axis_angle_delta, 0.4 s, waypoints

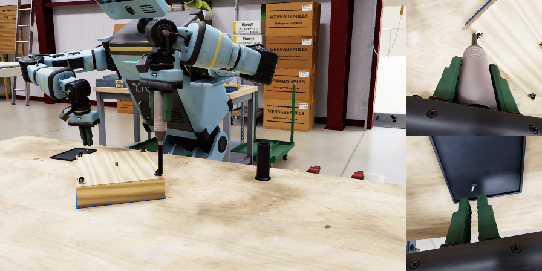R 326 -139 797, -16 -5 -99, 31 -95 0, 10. L 495 416 983, 1 -4 -100, -1 -100 4, 33. Base. Camera 1254 1145 1168, -77 -60 -22, -61 79 -1

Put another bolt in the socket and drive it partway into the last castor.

right position: 0.0 0.0 0.0; rotation: 0.30 -0.68 0.67 0.8
left position: 0.1 -0.1 -0.6; rotation: -0.96 -0.11 -0.24 0.1; gripper: 0.1
base: 0.0 0.0 0.0
